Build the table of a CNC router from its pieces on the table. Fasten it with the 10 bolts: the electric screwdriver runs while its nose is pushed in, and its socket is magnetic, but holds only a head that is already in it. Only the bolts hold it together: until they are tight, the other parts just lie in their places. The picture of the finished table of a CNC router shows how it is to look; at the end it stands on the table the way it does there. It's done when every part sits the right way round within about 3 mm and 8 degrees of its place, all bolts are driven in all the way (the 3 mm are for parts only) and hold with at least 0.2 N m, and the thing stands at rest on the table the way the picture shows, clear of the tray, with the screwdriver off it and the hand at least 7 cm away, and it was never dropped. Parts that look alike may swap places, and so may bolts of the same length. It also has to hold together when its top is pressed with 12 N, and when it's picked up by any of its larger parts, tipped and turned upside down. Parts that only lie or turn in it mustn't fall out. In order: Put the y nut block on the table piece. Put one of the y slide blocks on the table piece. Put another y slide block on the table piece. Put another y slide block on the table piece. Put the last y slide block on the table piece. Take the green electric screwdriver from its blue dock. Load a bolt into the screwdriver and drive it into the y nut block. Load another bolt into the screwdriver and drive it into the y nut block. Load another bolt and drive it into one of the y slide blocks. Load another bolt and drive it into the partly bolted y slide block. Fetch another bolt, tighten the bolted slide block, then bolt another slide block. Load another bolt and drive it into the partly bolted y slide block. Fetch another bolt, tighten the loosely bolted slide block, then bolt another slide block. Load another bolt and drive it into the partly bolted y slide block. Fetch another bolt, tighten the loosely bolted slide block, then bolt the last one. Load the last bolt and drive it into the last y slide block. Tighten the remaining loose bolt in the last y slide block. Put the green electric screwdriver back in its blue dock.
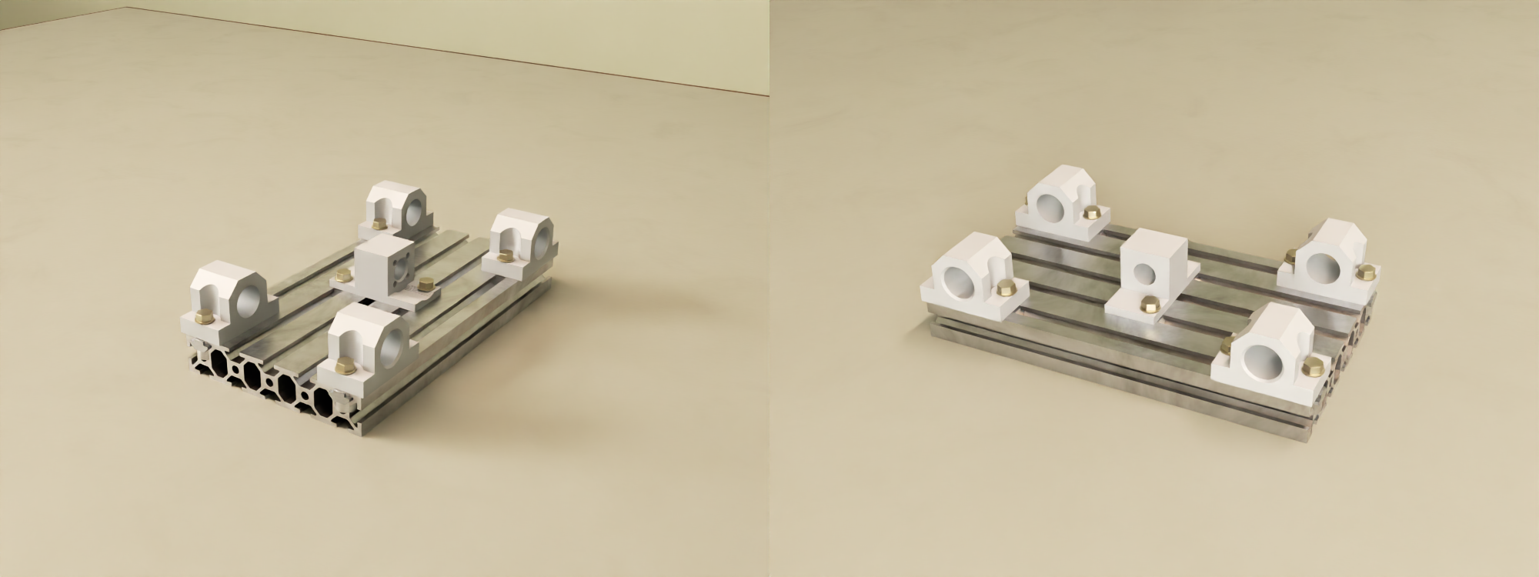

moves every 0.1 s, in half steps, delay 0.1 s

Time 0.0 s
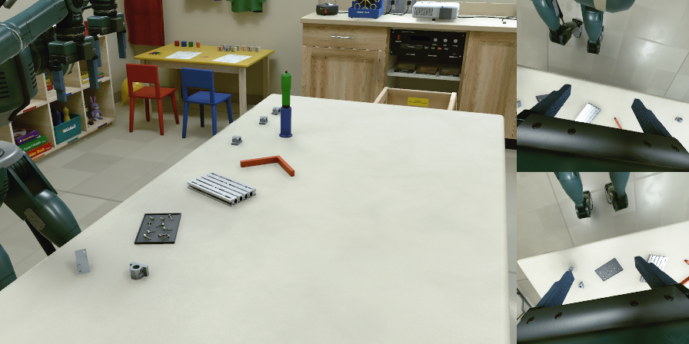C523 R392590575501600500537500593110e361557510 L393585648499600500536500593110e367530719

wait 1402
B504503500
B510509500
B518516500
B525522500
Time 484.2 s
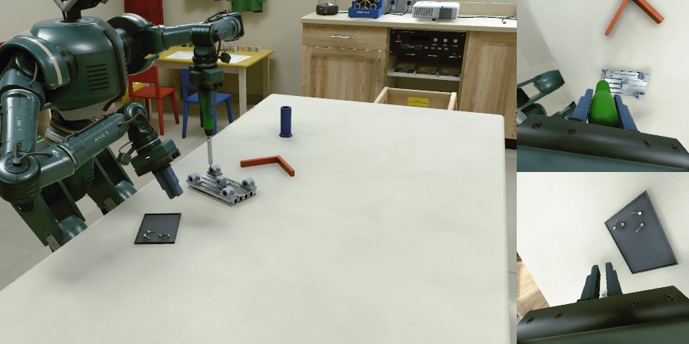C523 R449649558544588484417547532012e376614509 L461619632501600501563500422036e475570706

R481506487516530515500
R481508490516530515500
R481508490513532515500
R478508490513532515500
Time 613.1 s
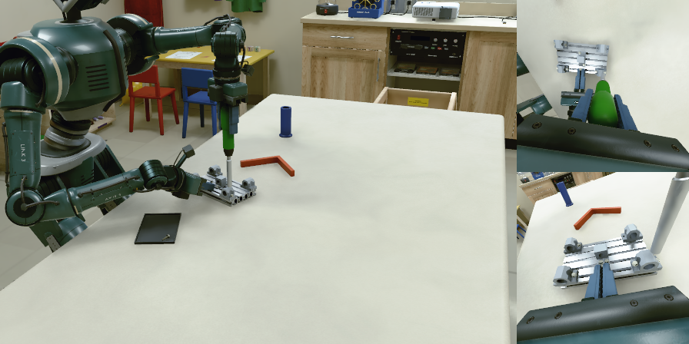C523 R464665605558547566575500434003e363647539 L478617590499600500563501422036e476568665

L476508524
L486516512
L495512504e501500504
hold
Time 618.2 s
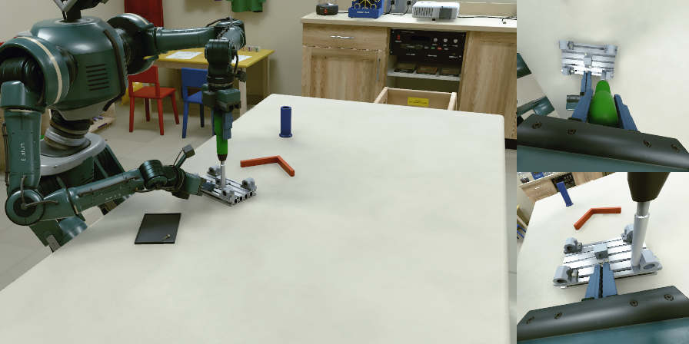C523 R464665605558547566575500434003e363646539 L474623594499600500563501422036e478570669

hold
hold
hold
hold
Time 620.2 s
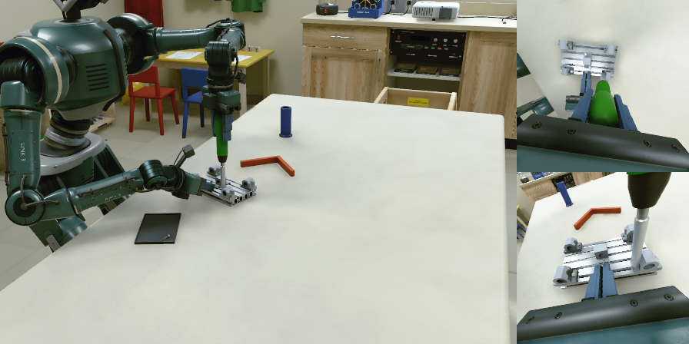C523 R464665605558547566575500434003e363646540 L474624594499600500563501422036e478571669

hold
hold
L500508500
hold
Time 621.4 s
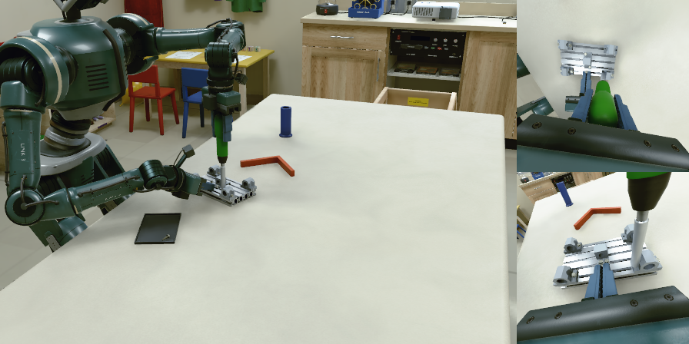C523 R464665605558547566575500434003e363646540 L474625594499600500563501422036e478571669

L500508500
hold
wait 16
L501506502
L500498500
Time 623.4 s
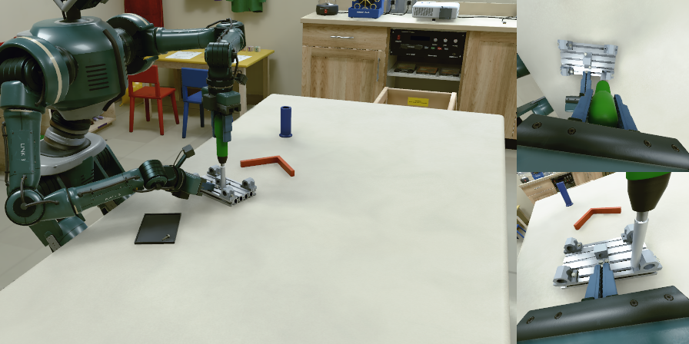C523 R464665605558547566575500434003e363646540 L474625594499600500563501422036e478571669

L500488500
L500480500
L498468501
L498454501
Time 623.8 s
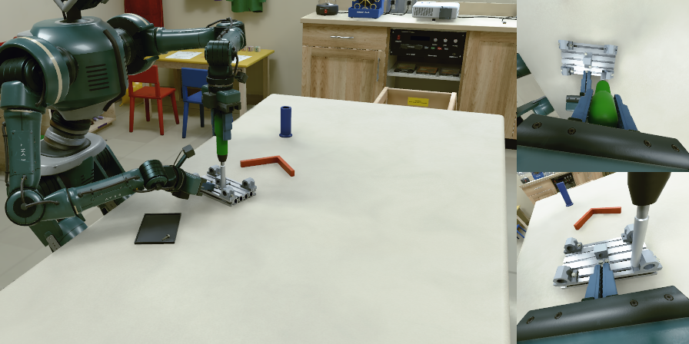C523 R464665605558547566575500434003e363646539 L474623594499600500563501422036e478570669

R499502498 L497440500e494464500
R497488497 L486422502
R496468495500498500500 L469414504
R491456487509496492500 L447432506
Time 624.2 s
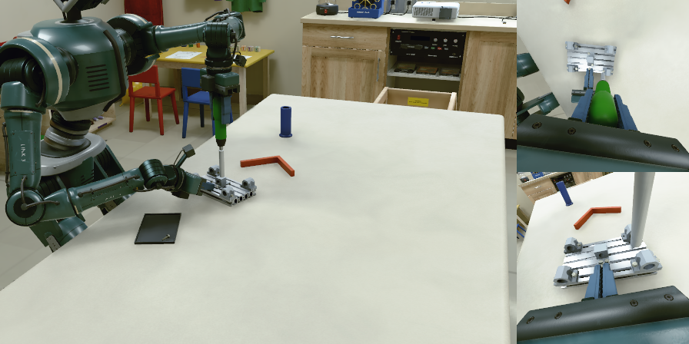C523 R464665604558548566575500434003e363646539 L472610594499600500563501422036e476564669

R482458476518494484500 L434462510
R475464471524492482500 L443484507
R477470470524492482500 L461492504e497488500
R480474475521492482500 L481498503
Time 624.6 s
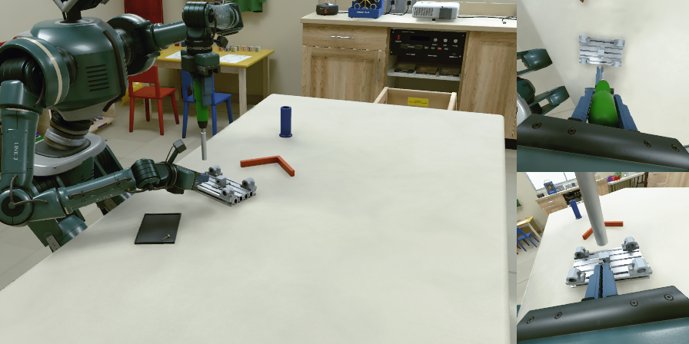C523 R461656600559535573578501437003e358643534 L460600596500600500563500422036e475558669

R487474482518494484500e479498500
R499480498511496491500
R508484509
R506490510502500499500
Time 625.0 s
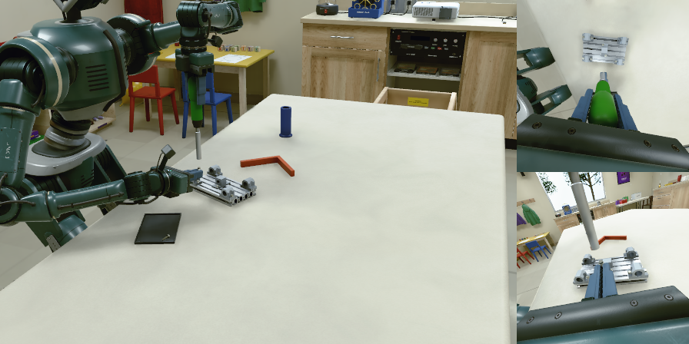C523 R458651597558519579581500441003e354642533 L458600596499600500563501422036e475558669

hold
L500498500
R501500502
hold
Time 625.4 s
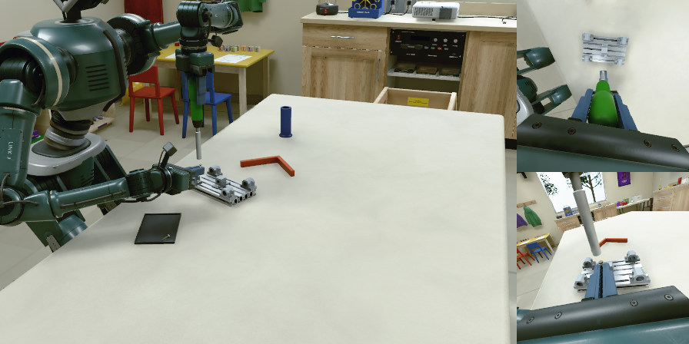C523 R459649598558518579581500441003e355643534 L458600596499600500563501422036e475558669

R500500500
hold
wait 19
R500500500500504500500
R500500500500510500500
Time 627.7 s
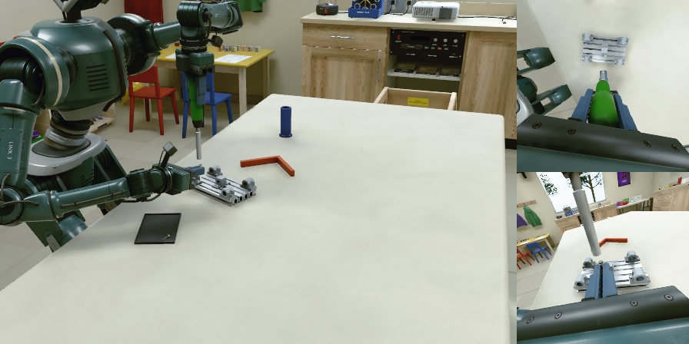C523 R459649598558518579581500441003e355643534 L458600596499600500563501422036e475558669

R500498500498518501500
R499496498498526501500
R496496498500530500500
R497494500502530499500
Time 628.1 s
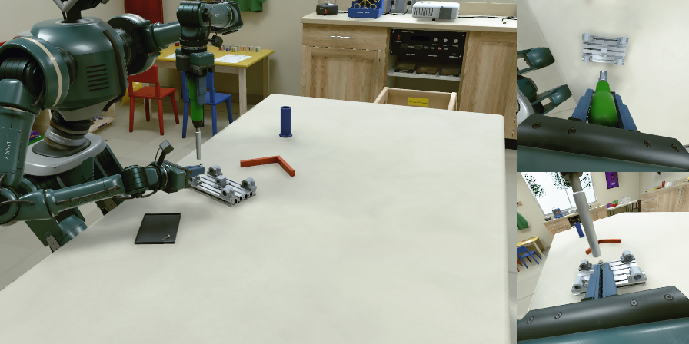C523 R459649598568519571572500431003e351643534 L458600596499600500563501422036e475558669

R497492500500528500500
R497494500500522500500
R499496498500516500500
R500494497500510500500
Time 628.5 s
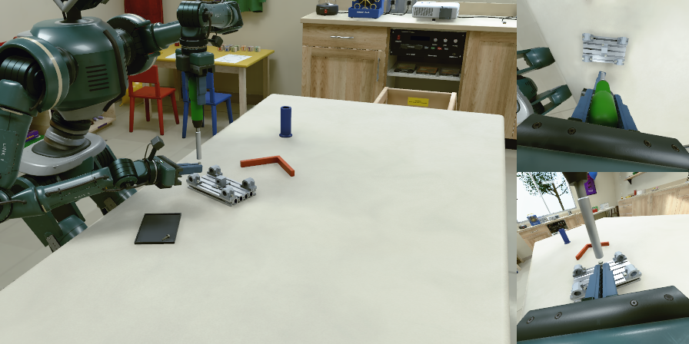C523 R459648598581519556557501418003e343646543 L458600596499600500563501422036e475558669

R499492498
R500492500
R501490502
R501490502
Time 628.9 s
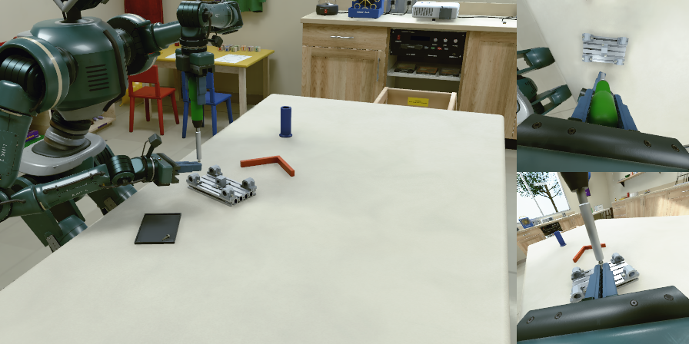C523 R459646597583519553553501415003e341648548 L458600596499600500563501422036e475558669

R500492500500504500500
R500494500500516500500
R501496502499524498500
R501496502500528497500e472514617
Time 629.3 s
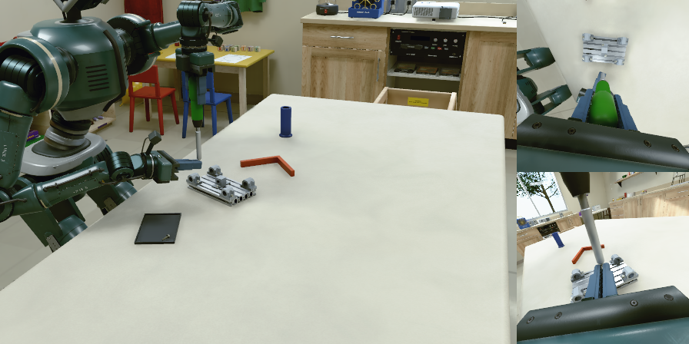C523 R459645597585519548549501413003e340650554 L458600596499600501563501422036e475557668

R500500500500524500500
R499500498
hold
hold
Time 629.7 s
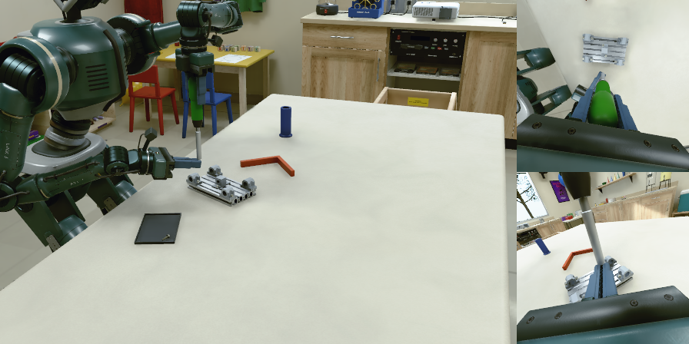C523 R459644597592519534535500406003e335652573 L458600596499600501563501422036e475557669

hold
hold
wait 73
R500500500500500500515
R500500500500500500507
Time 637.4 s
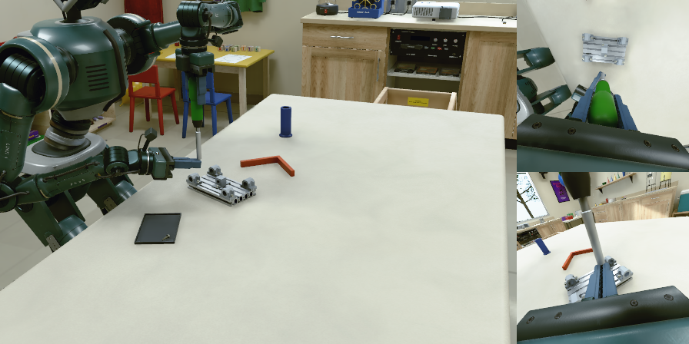C523 R459644597592519534535500406003e335652572 L458600596499600501563501422036e475557669

hold
hold
hold
R489498496
R468496491
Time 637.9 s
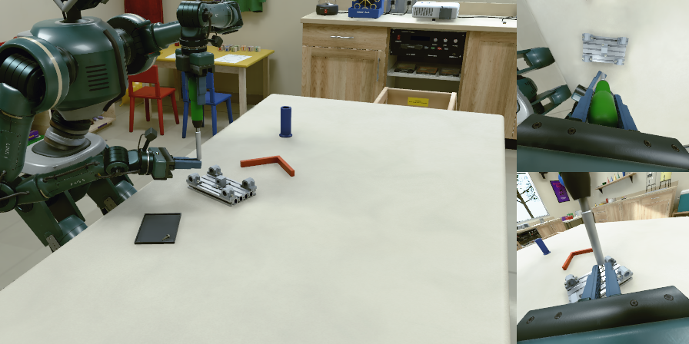C523 R459644597592519534535500406010e335652572 L458600596499600500563501422036e475557669

R456496480497500505500
R452496470491498511500
R466502464486496517500e486492481 L513500502
R484508463483494526500e518508493 L534504505
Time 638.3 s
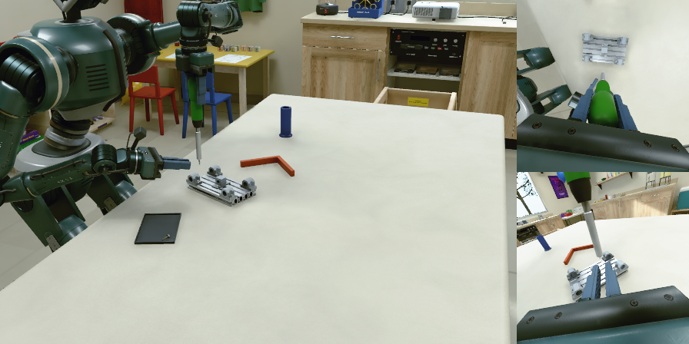C523 R451644593591524534536499407010e328648568 L458600596499600500563501422036e475558669

R494512463480492528500e540516489 L559512510
R497512463480492528500e550516481 L578516514
R496512461480494528500e555516481 L591518516
R494512463478494530500e558514476 L598520518
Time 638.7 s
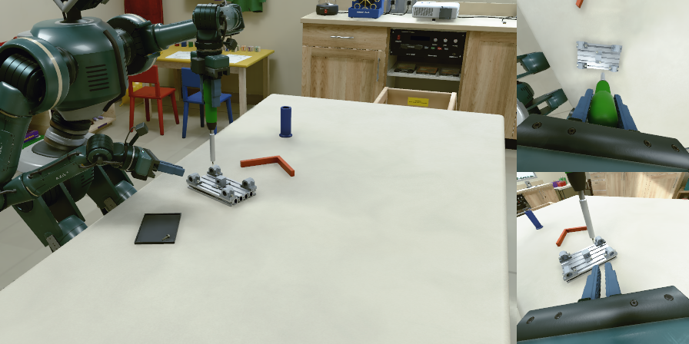C523 R448646585582546534541493409010e334651565 L470603598499600500563501422036e476560672

R494512463479492531500 L594524516
R494512460479492531500e564504458 L586526513
R493512458480494528500 L560534508
R493510461480494528500 L532540506
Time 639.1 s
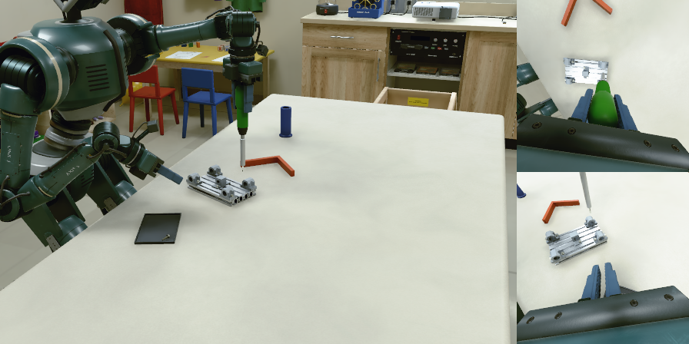C523 R447649576568567529548489413010e347653558 L489608602499600500563501422036e477564675

R493510461478492530500 L510538502
R491510460478492530500 L500526500
R490510458478492530500 L497516500
R491508460481494530500
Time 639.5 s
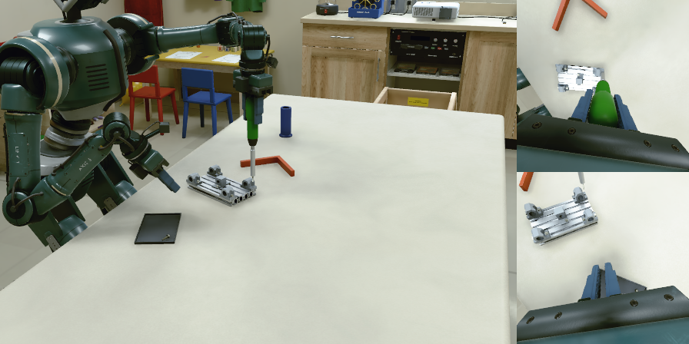C523 R445651567551584520555486418010e359650548 L494616602499600500563501422036e478569676

R491508460481494530500 L500502500
R491508460480492528500e544474456
R491506460478492530500e537456430 L499502498
R491506460478492530500e533434410
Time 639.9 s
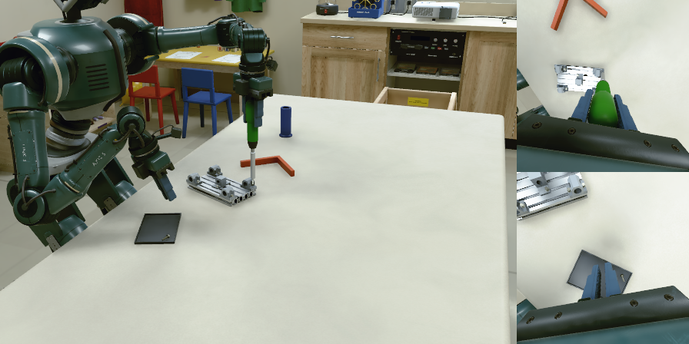C523 R443652558530595508563486423010e370646540 L494618603499600500563501422036e478569676

R491506460480492528500e531422407 L498502501
R491504460480494528500e531420420 L498502501
R491504460480494528500e533422437 L500502500
R493508458480494528500e532428451
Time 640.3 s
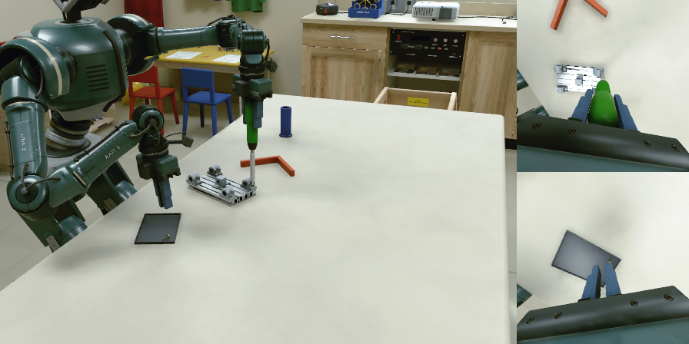C523 R441653549509599493570489429010e377630521 L493619603499600500563501422036e478570676

R494526466484494524500e522452470
R496546477490496516500
R496550490494498508500
R499540498497498503500
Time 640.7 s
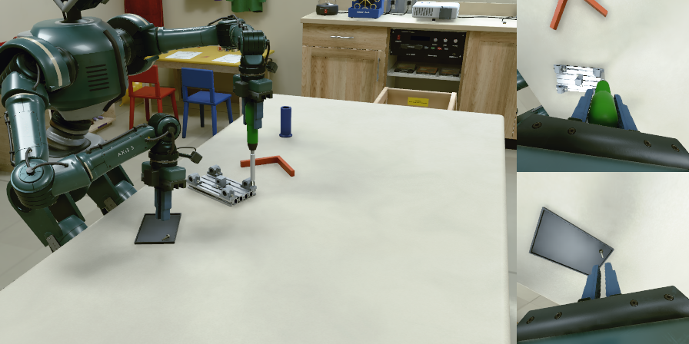C523 R439659541492598480574493433010e382620515 L494619602499600500563501422036e478570676

R501524502
R500510503500500500500
hold
hold
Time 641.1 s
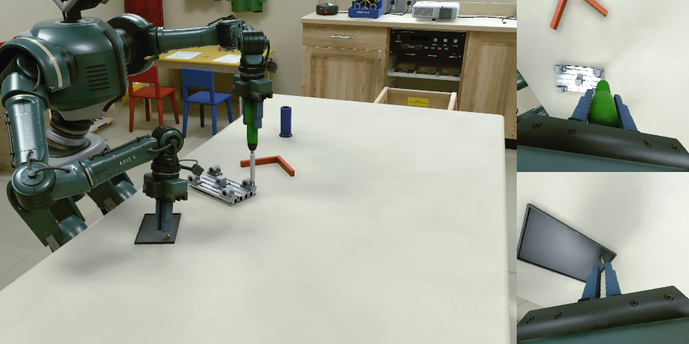C523 R439665541491597479575493434010e381622516 L494619602499600500563501422036e478570676

hold
hold
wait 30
R500508497 L500500500
R500516497
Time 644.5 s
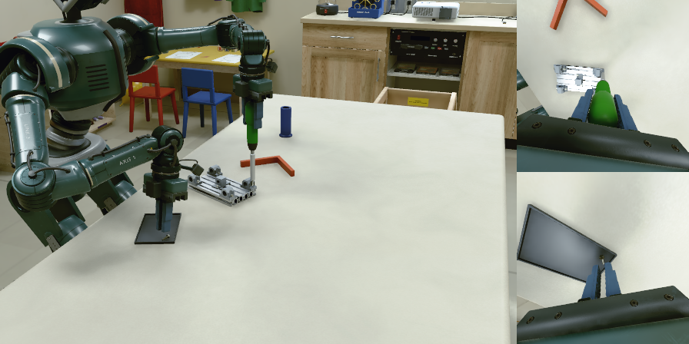C523 R439665541491597479574493434010e381622516 L494619602499600500563501422036e478570676

R499518496 L501502502
R499516496 L501504502
R497516497 L500504500
R499514498 L499504498
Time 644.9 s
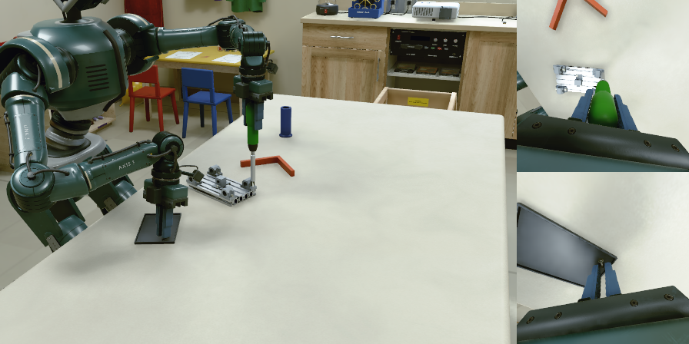C523 R439668540491597479574493433010e380623516 L494620603499600500563501422036e478570676

hold
L500502500
R500500500
hold
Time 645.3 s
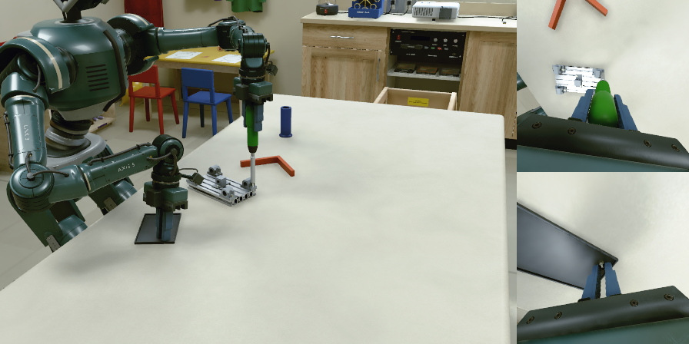C523 R439670540491597479574493434010e380623516 L494621602499600500563501422036e478571676

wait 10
R500500500500500500490 L498500501
L498502501
L500502500
L500502500
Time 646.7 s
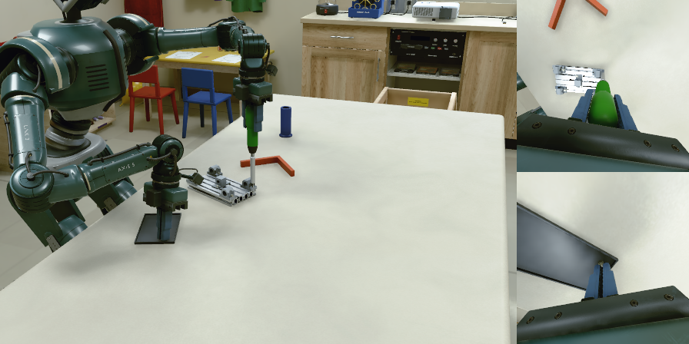C523 R439670540491597479574493434004e380623516 L494621603499600500563501422036e478571676

L500502500e500494500
L500502500
L500502500
hold
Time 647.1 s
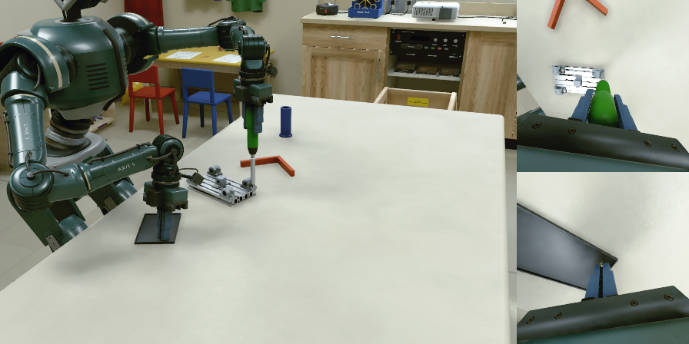C523 R439670540491597479574493434003e380623516 L494622602499600500563501422036e479571676

L500502500
L500500500
hold
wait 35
R500494500
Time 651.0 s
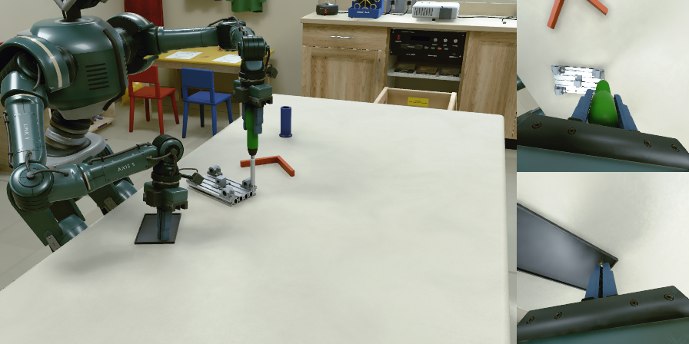C523 R439670540491597479574493434003e380623516 L494623602499600500563501422036e479571676

R500474500 L500502500
R501452504502500499500 L500506500
R507440518508500493500 L500508500
R515444535515500490500 L500510500
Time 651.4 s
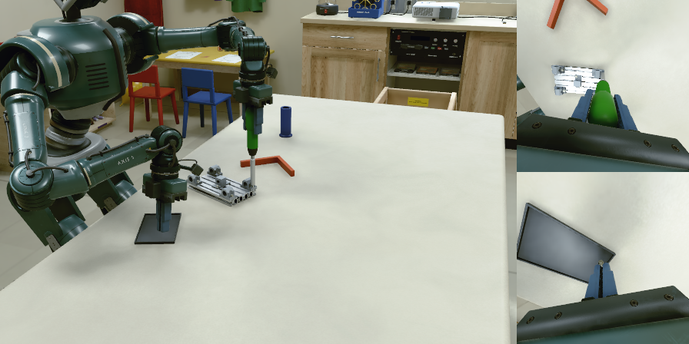C523 R439663541492598480574493434003e380622516 L494623602499600500563501422036e479571676

R525464553522498483500
R530484564527498479500e500512506
R529494567530498477500
R531494566530498474500
